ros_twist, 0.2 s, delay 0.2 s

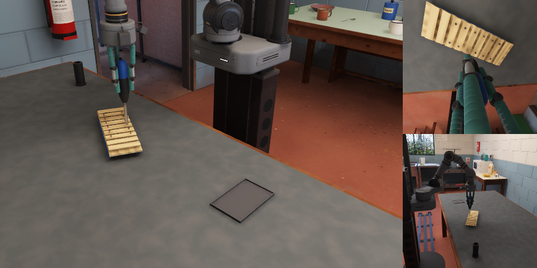R 482 -23 170, 0 0 -100, 66 -75 0, 34. Base. Camera 1081 915 612, -62 -61 -49, -71 71 1

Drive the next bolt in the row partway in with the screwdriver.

twist: {linear: {x: 0.000, y: 0.000, z: 0.000}, angular: {x: 0.00, y: 0.00, z: 0.00}}
gripper: {position: 0.020}
cmd_vel: {linear: {x: 0.000, y: 0.000}, angular: {z: 0.00}}
